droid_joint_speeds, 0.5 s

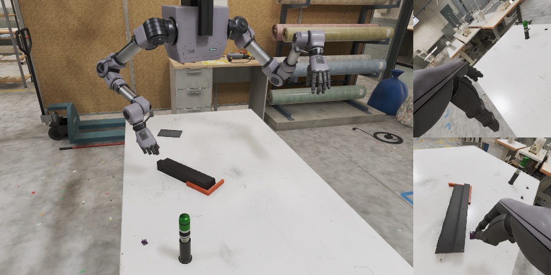R joints -53 34 126 28 -39 22, 184 -312 133, -17 30 -94, 98 2 -17, 0, tips 15 40 124, 21 51 126, 5 44 68, -11 41 61, -27 38 55. L joints 26 36 123 55 -103 0, 499 331 459, 0 1 -100, -87 50 1, 96, tips 15 12 123, 26 -105 124, 5 -106 125, -16 -106 122, -40 -102 103. Torso joints 605. Base. Camera 1359 -704 831, -77 45 -45, 49 87 2

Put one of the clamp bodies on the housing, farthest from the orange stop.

[-0.01, 0.00, 0.00, 0.00, 0.01, 0.00, 1.00, 0.000, 0.000, 0.000, 0.000, 0.000, 0.000, 0.000, 0.000, 0.000, 0.000, 0.000, 0.000, 0.000, 0.000, 0.000, -0.01, 0.01, 0.01, 0.01, 0.01, 0.01, 0.00, 0.000, 0.000, 0.000, 0.000, 0.000, 0.000, 0.000, 0.000, 0.000, 0.000, 0.000, 0.000, 0.000, 0.000, 0.000, 0.000, -0.038, 0.016, -0.066]
